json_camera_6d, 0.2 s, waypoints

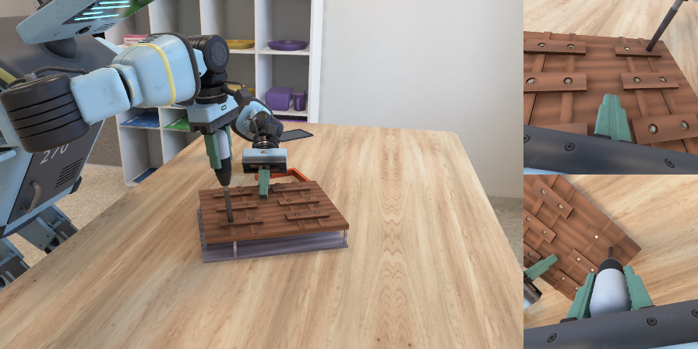R -82 -33 913, 11 92 38, -43 39 -81, 36. L 4 45 1092, -4 82 -56, -100 1 8, 0. Base. Camera 1286, -1 -93 -38
{"right": {"position": [-0.082, -0.033, 0.913], "rotation": [0.895, 0.073, -0.441, -0.432, 0.394, -0.811], "gripper": 0.036}, "left": {"position": [0.004, 0.045, 1.092], "rotation": [-0.074, -0.566, -0.821, -0.996, 0.008, 0.084], "gripper": 0.000}, "base": [0.000, 0.000, 0.000]}

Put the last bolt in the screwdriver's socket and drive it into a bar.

{"right": {"position": [-0.074, -0.033, 0.903], "rotation": [0.897, 0.108, -0.429, -0.433, 0.416, -0.800], "gripper": 0.026}, "left": {"position": [0.002, 0.072, 1.104], "rotation": [-0.059, -0.513, -0.856, -0.997, -0.018, 0.080], "gripper": 0.000}, "base": [0.000, 0.000, 0.000]}
